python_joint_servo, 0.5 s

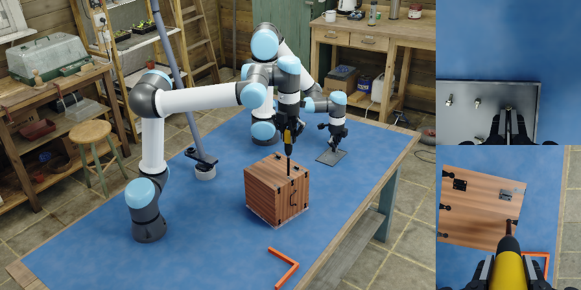R joints 30 11 71 82 90 121, 487 -23 391, -1 -1 -100, 100 -1 -1, 29. L joints -33 3 142 145 90 -34, 425 498 28, 0 0 -100, 1 100 0, 2. Camera 1166 -1089 1183, -59 60 -54, 75 65 -10
right.servo_j([0.520, 0.192, 1.246, 1.429, 1.576, 2.105])
right.gripper.move(0.029)
left.servo_j([-0.577, 0.051, 2.473, 2.527, 1.569, -0.587])
left.gripper.move(0.002)

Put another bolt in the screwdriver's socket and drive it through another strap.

right.servo_j([0.520, 0.191, 1.253, 1.436, 1.576, 2.105])
right.gripper.move(0.020)
left.servo_j([-0.578, 0.053, 2.475, 2.532, 1.568, -0.587])
left.gripper.move(0.000)
